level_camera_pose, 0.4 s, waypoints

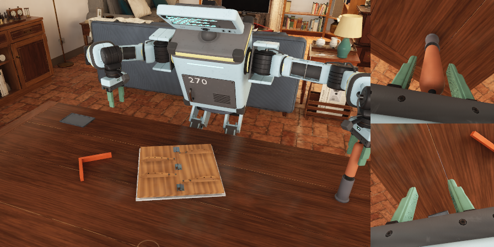R -296 597 1238, 0 100 -1, -50 0 -87, 54. L 565 599 841, 0 100 0, -10 0 99, 54. Base. Camera 784, 0 50 87, 100 -1 0
R426649559500600499450500413054 L641650460500600500490500599054 B500500500

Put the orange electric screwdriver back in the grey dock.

L641637460
